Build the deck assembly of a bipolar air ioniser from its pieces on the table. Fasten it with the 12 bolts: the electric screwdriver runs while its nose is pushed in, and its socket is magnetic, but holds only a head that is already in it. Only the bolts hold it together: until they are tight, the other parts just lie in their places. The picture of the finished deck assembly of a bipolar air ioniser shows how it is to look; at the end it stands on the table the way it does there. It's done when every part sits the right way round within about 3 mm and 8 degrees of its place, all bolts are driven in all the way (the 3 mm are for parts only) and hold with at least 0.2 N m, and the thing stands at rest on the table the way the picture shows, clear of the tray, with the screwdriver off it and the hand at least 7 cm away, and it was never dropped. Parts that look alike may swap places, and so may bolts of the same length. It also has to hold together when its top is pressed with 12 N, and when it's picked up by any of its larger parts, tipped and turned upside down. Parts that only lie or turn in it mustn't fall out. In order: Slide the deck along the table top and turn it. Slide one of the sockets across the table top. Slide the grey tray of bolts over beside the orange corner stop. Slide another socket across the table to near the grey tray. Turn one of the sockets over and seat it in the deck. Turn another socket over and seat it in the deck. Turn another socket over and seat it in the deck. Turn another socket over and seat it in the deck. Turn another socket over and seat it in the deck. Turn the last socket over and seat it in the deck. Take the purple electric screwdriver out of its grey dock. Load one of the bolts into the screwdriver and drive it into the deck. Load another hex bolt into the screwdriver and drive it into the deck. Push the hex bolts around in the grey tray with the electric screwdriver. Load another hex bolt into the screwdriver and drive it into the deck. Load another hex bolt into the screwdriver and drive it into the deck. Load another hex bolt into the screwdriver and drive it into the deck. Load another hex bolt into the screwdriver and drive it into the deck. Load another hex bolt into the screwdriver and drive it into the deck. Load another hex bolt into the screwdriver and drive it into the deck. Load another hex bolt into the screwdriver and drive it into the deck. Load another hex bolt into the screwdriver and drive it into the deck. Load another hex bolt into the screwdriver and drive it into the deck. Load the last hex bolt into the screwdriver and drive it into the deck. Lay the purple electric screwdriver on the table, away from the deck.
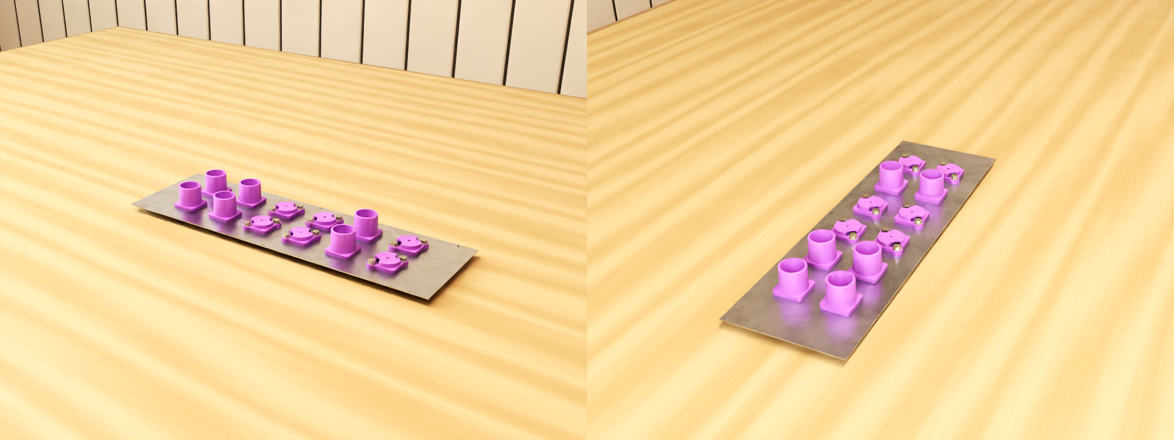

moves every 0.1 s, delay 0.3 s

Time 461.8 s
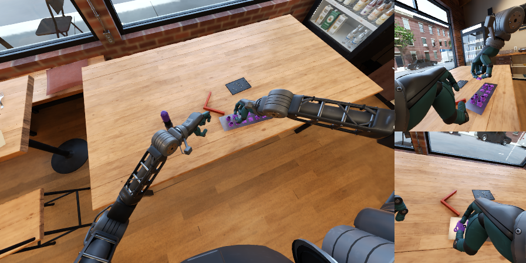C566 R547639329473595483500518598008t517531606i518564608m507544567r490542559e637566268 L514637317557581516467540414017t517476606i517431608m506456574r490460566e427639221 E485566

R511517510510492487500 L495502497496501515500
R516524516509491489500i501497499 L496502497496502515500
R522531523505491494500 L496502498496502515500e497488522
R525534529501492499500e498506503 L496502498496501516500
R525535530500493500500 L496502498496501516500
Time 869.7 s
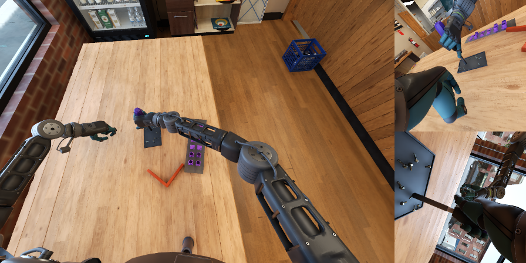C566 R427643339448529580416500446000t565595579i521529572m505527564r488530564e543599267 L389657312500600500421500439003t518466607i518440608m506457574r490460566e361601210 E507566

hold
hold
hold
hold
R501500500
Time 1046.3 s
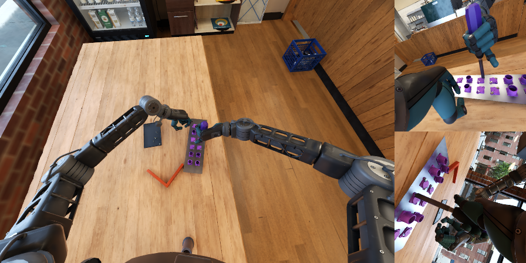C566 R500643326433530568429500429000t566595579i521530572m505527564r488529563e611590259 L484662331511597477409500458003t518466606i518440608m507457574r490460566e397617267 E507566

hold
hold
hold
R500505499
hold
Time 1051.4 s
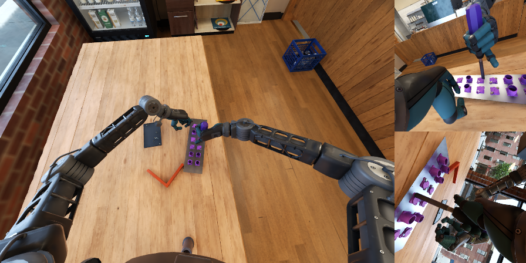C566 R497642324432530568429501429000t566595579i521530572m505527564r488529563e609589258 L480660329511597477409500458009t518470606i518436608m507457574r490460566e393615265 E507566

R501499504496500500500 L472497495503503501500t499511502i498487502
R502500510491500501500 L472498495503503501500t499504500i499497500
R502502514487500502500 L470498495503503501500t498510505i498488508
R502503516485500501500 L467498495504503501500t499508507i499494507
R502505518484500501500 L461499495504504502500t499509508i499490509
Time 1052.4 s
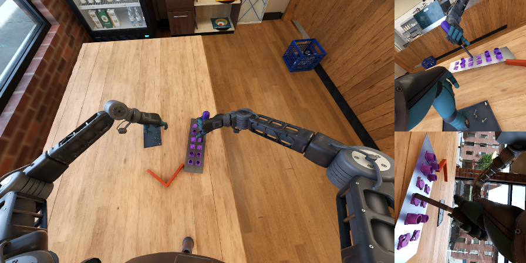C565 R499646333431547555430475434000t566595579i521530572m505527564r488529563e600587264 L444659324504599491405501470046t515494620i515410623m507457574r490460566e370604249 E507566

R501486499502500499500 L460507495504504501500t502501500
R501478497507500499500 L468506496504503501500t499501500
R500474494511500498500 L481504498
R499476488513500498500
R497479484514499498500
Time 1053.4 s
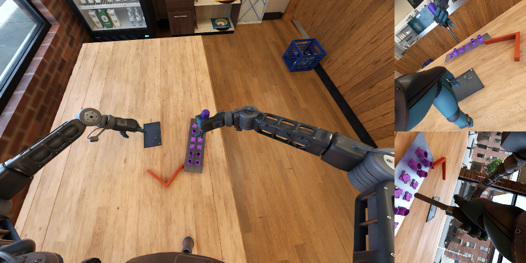C566 R498629322433533566429496430000t566595579i521530572m505527564r488529563e610579255 L419662317500600500403500477054t515501624i515406625m507457574r490460566e362593234 E507566

R500499501500500499500
hold
R500500500500500500500
L500500500500501500500
hold
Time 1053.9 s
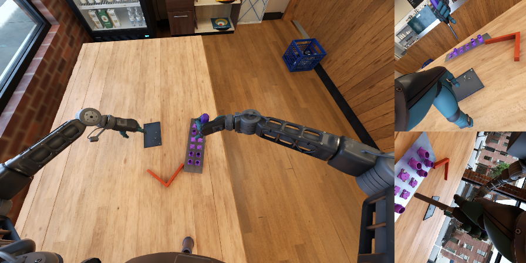C566 R497626320433530568429502429000t566595579i521530572m505527564r488529563e612579253 L419662317500600500403500477054t515501624i515406625m507457574r490460566e362593234 E507566

R500499500
hold
hold
hold
hold
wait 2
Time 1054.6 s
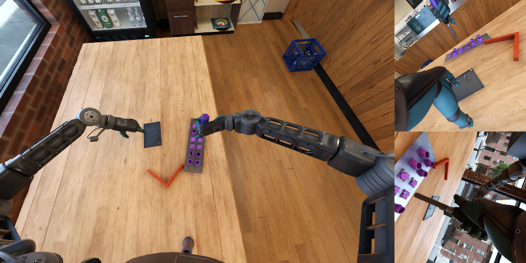C566 R497626319433529568429501429000t566595579i521530572m505527564r488529563e612579253 L419662317500600500402500478054t515501624i515406625m507457574r490460566e362593234 E507566

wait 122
L501500500
L506502496500504504500
L513503492499509508500
L516504490499511509500
L515503491499511508500
L509501494499507506500
L504500498
hold
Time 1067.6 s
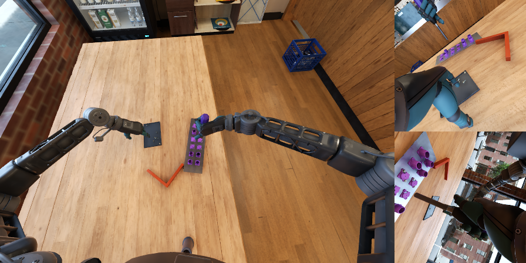C566 R497626319433529568429501429000t566595579i521530572m505527564r488529563e612579253 L425664313488599500401488493054t515501624i515406625m507457574r490460566e364596238 E507566

hold
hold
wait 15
L501500501500504500500t500495499i500507495
L505500501499512499500t500490493i500513486
L510500502497519499500t500487485i501513483
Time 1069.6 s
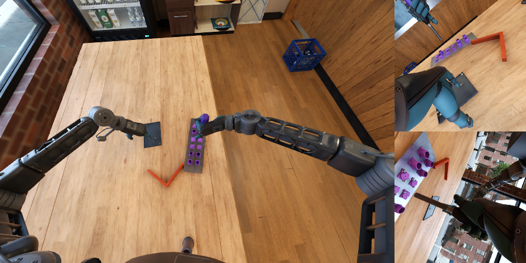C566 R497626319433529568429501429000t566595579i521530572m505527564r488529563e612579253 L426664312486599499401486495054t515501624i515406625m507457574r490460566e365597238 E507566

L512499502497522499500t501489484i502510488
L512499502498522500500t502489489i502510496
L511500502498522500500t501489496i501511500
L511501502497523499500t501490498i501512500
L512500502497524499500t501491500
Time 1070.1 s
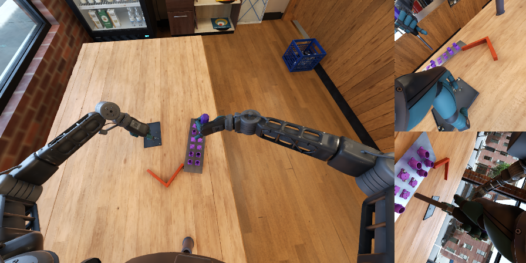C566 R497626319433529568429501429000t566595579i521530572m505527564r488529563e612579253 L430664313487599500405488528027t516483608i517426608m507457574r490460566e371602246 E507566

L513500502497524500500t501494500i501505500
L512502502497524500500t500495500i500503500
L512503502497524500500t499499500
L511504501497524500500t500499498i501507497m500500499r500500498
L511505501497524499500t501491495i502513494m500500497r500500497
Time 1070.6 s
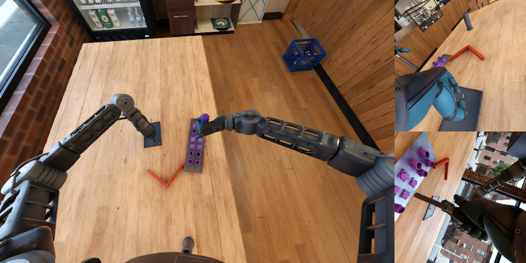C566 R497626319433529568429501429000t566595579i521530572m505527564r488529563e612579253 L437664314489599500429492570006t517469607i518439608m507457574r490460566e382607257 E507566

L512507502498524499500t502487494i503513493m500500497r500500497e520499518
Re500495501 L513507503498524500500t500502502i499494503m499500502r500500502e519493520
L512507503497524500500t499504504e519488521
L512507503497524499500e518486520
L511507502498523499500t500501501e517486519
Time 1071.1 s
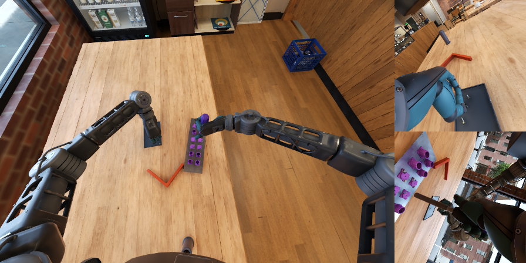C566 R497626319433529568429501429000t566595579i521530572m505527564r488529563e612579253 L443667314490600500464496593000t518462603i522448604m506457572r490460564e394607267 E507566

L508506501498518500500e514488515
L504503501499509500500
hold
hold
hold
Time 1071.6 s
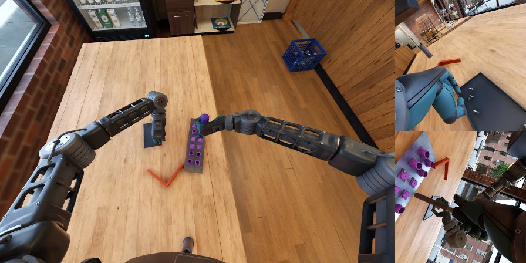C566 R497626319433529568429501429000t566595579i521530572m505527564r488529563e612578253 L448670315491600499498500600003t518466607i518440608m506457574r490460566e401601275 E507566

hold
hold
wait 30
L498499500500497500500t500507501i499493500
L494496500501489500500
L491494500502484501500t499509500i499491500
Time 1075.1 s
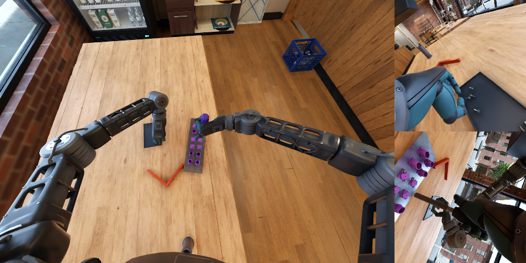C566 R497626319433529568429501429000t566595579i521530572m505527564r488529563e612578253 L448670315491600500498500600003t518466607i518440608m506457574r490460566e401601275 E507566

L489494499503482501500t499508500i499492500
L490494499503481500500t499508500i499492499
L491493500502481500500t498510502i498491502
L491493499502481500500i499492503
L489494499503480500500t499509509i499490511
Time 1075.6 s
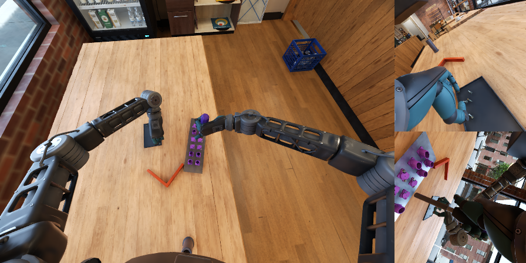C566 R497626319433529568429501429000t566595579i521530572m505527564r488529563e612578253 L444668315490599501474497596021t517478607i517428608m506457574r490460566e393600271 E507566

L487494499503478500500e478492485
L487495500502477500500t500508512i500494512
L488496501503477500500t500506508i500494507
L489498500503478501500t501507506i500495504
L489497499503478500500t502504502i500496501
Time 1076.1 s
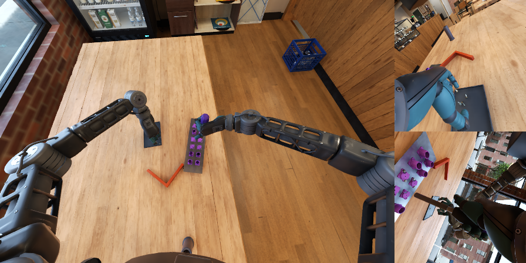C566 R497626319433529568429501429000t566595579i521530572m505527564r488529563e612578253 L438664315489599502439492579041t515491617i515414619m506457574r490460566e382597263 E507566

L488499499503478500500t502503501
L488499500503478500500t500503500
L488500499503477500500t498502500
L489501499503478500500
L489501499502480500500
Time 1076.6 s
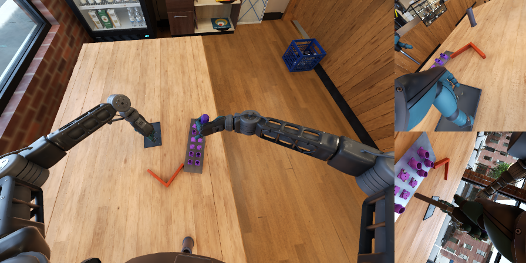C566 R497627319433529568429501429000t566595579i521530572m505527564r488529563e612579253 L431664315487599502410488542054t517500625i515406625m506457574r490460566e372594253 E507566

L492500500502485500500
L496500501501493500500
hold
L501500500500500500500
hold
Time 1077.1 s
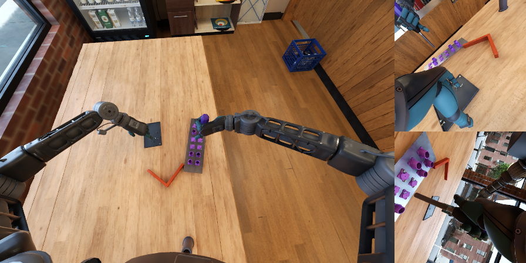C566 R497627319433529568429501429000t566595579i521530572m505527564r488529563e612579253 L426664314486599502402486513055t515501624i515406625m506457574r490460566e366591246 E507566

hold
hold
hold
hold
hold
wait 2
